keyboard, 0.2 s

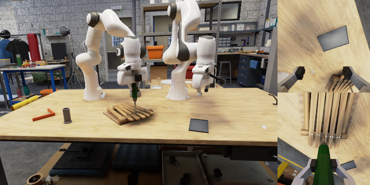R -34 241 978, 1 100 -1, 77 0 64, 29. L 338 256 909, 0 100 1, -65 0 -76, 80. Camera 436, -1 26 96, 100 4 0

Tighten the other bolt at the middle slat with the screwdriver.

R> r2 x29
